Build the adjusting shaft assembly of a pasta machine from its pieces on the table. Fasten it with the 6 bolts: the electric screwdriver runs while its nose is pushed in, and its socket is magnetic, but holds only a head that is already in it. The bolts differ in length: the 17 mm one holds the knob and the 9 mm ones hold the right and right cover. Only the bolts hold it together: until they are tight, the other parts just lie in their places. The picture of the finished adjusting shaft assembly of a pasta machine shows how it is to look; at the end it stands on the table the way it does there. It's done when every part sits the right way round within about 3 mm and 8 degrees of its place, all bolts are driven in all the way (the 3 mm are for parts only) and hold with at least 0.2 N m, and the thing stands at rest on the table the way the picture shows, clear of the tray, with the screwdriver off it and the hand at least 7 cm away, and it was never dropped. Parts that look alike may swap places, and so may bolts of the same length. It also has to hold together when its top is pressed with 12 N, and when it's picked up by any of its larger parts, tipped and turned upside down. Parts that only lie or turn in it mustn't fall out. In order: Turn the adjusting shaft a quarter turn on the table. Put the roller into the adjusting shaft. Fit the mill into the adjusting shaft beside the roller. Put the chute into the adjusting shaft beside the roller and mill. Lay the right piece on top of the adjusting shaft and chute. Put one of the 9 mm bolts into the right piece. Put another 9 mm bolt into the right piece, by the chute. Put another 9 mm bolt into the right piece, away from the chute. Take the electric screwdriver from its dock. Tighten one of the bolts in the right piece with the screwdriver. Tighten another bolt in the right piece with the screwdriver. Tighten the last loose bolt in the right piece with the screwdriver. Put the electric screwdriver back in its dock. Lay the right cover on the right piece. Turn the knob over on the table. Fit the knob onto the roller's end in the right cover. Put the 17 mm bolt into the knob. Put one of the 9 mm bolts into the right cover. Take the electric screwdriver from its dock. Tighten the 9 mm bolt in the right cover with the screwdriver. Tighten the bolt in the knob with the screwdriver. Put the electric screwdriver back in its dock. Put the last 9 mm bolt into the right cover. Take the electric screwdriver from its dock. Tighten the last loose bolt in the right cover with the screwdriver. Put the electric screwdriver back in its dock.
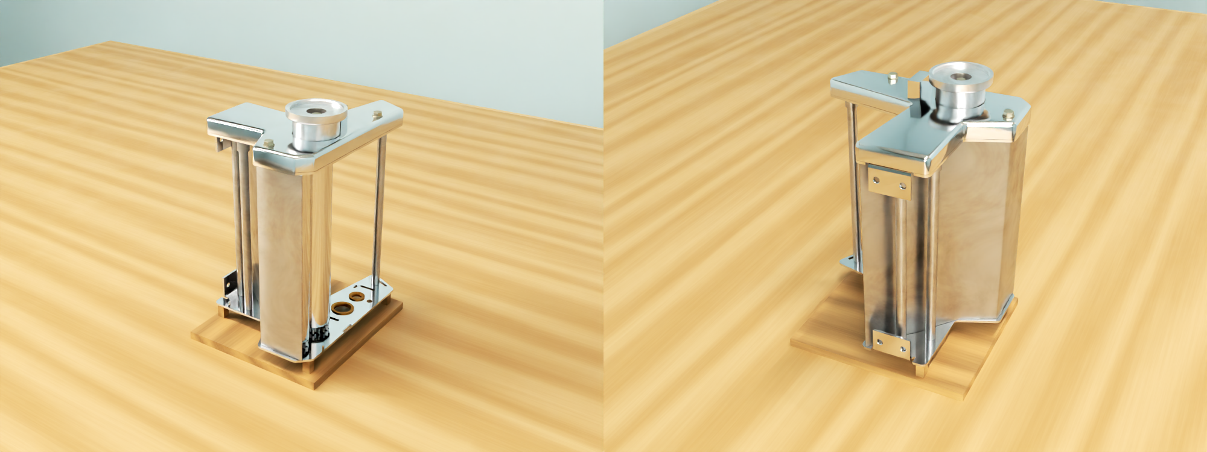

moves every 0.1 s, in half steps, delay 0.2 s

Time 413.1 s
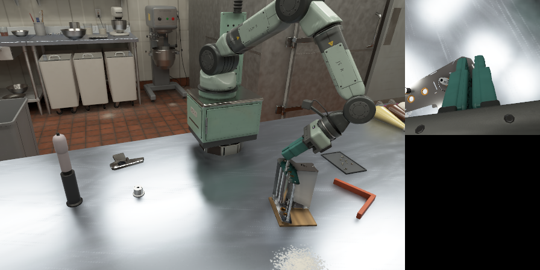C526 R565602427434572521531500595008e568499456

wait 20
R500500500500498500500
R500502500500496500500
R500502500499496498500
R500502500499496498500
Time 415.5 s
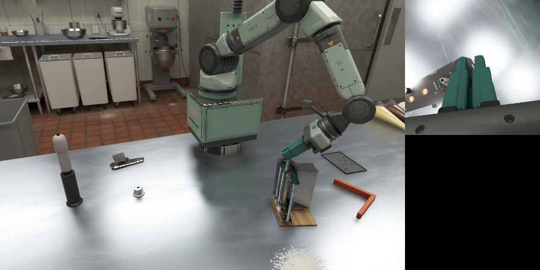C526 R565602427434572521531500595008e568499456

R500502500500496500500
R502502499
hold
hold
